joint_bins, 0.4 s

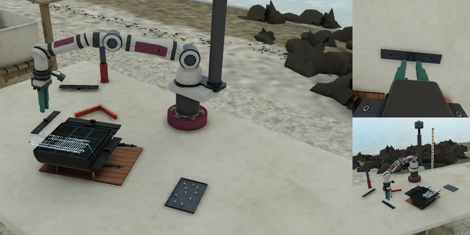R joints 47 71 34 -26 83 -7, 401 -437 70, 4 -8 -100, -89 -45 0, 22. Camera 1178 902 839, -68 -55 -49, -64 77 1

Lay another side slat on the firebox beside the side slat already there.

128 134 129 132 118 132 69
